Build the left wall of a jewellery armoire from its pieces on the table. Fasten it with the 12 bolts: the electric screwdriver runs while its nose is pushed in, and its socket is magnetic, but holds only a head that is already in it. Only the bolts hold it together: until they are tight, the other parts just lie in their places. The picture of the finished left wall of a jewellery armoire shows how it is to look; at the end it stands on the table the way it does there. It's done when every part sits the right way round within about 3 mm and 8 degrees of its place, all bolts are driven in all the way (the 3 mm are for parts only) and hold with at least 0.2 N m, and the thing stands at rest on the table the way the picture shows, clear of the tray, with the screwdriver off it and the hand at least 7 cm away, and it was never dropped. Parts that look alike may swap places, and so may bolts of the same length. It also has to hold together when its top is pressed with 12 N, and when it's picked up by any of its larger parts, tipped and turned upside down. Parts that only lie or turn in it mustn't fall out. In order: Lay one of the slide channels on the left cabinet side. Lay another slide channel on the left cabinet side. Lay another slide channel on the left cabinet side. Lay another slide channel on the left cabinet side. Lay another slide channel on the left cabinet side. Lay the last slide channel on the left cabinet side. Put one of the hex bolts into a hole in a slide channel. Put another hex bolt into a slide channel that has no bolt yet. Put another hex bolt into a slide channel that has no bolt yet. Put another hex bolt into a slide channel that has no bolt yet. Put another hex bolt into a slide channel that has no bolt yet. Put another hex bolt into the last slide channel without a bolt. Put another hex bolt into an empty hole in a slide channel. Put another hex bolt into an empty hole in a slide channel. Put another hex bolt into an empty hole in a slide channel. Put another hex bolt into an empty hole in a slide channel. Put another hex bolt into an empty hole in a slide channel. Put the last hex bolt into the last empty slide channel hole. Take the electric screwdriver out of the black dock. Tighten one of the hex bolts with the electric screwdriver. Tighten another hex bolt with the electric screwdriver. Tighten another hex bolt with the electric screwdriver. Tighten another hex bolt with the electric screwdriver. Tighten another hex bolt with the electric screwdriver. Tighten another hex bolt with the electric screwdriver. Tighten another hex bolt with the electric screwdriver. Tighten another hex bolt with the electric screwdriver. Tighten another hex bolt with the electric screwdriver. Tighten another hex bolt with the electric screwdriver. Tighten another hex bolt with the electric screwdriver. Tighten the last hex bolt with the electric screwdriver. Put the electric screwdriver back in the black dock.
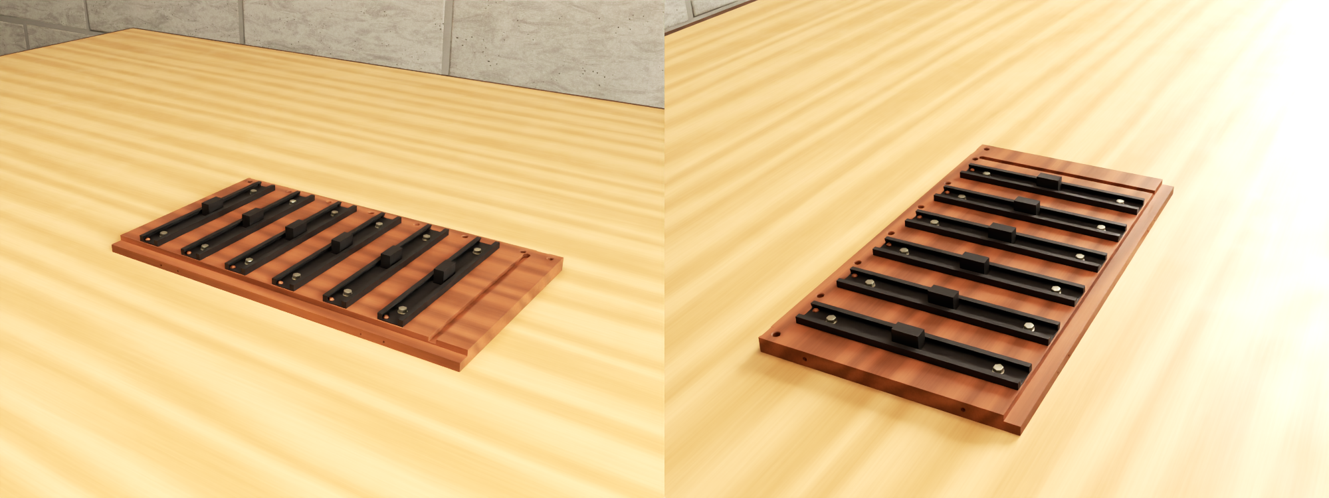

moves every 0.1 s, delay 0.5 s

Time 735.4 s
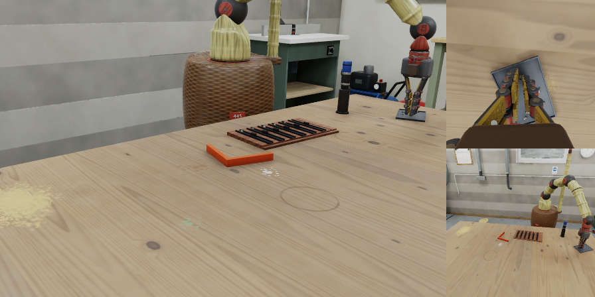C518 R665585633500600499424501565007e589448662

R459496468500478500500
R459498469500478501500
R459498470500478501500
R460496470499477500500
R459496470499477500500
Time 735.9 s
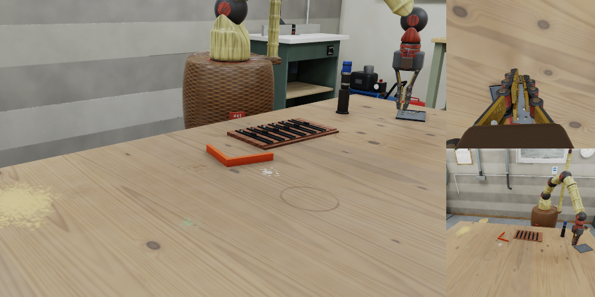C518 R649580620501600499408501540007e580440656

R459496470499478501500
R459498470500478501500
R459498469500477501500
R458499469499477501500
R459499469499478500500
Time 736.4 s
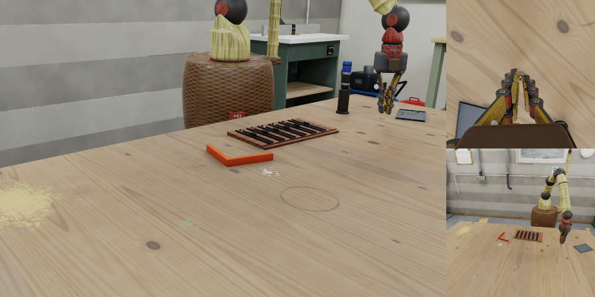C518 R628580602502600499400502499007e568435647

R459499469500478500500
R459498468500477501500
R459498468499477501500
R460498468499478500500
R460498469499478500500
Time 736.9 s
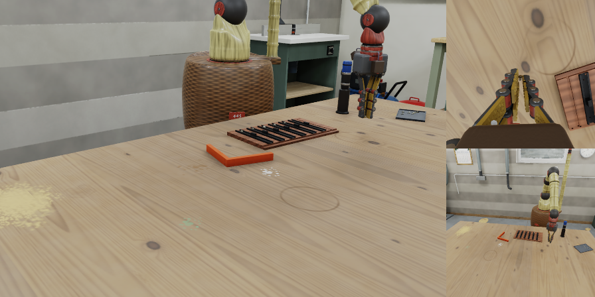C518 R607580585502600500409502459007e557433638

R459497470499478501500
R458497470499477501500
R459497469499477501500
R460498468499478500500
R460498469500478500500
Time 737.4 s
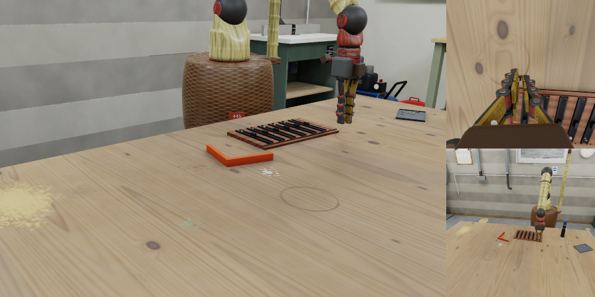C518 R586580567503600500433502426007e546434629

R459498470500478501500
R459497470499477501500
R459497470499477500500
R459497470499478500500
R460497469499478501500
